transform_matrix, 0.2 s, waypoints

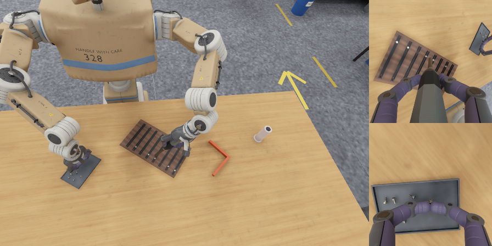R 461 -179 773, -8 -9 -99, -71 70 -1, 0, tips 0 -8 129, 0 6 130. L 504 201 935, -8 -42 -90, -14 -89 43, 23, tips 0 19 145, 0 -21 146. Base. Camera 785 117 1637, -46 21 -86, 20 97 12
right matrix: -0.699 -0.711 -0.083 0.461 -0.705 0.704 -0.091 -0.179 0.123 -0.005 -0.992 0.773; gripper: 0.000; thumb: 0.000 -0.008 0.129; index: 0.000 0.006 0.130
left matrix: 0.986 -0.145 -0.081 0.504 -0.166 -0.891 -0.422 0.201 -0.011 0.430 -0.903 0.935; gripper: 0.023; thumb: 0.000 0.019 0.145; index: 0.000 -0.021 0.146
base: 0.000 0.000 0.000

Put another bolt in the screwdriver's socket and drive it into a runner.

right matrix: -0.699 -0.710 -0.085 0.461 -0.705 0.704 -0.092 -0.179 0.125 -0.004 -0.992 0.774; thumb: 0.000 -0.005 0.128; index: 0.000 0.001 0.127
left matrix: 0.986 -0.144 -0.082 0.504 -0.166 -0.891 -0.422 0.201 -0.012 0.430 -0.903 0.936; gripper: 0.008; thumb: 0.000 -0.004 0.134; index: 0.000 0.013 0.130
